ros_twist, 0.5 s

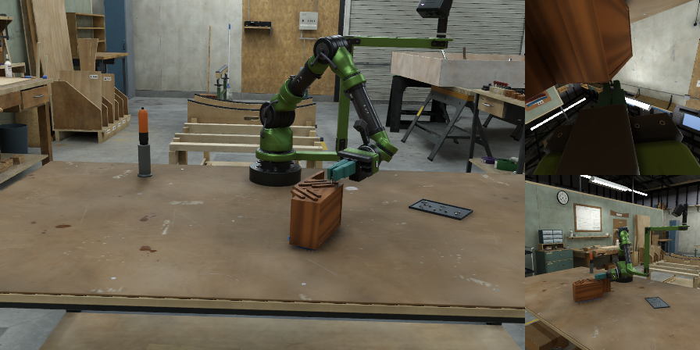R 451 134 147, 72 -68 -13, 69 72 0, 6. Camera 1688 -30 473, -97 -1 -26, -1 100 3

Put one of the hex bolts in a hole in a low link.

twist: {linear: {x: 0.000, y: 0.000, z: -0.006}, angular: {x: 0.00, y: 0.00, z: 0.00}}
gripper: {position: 0.000}
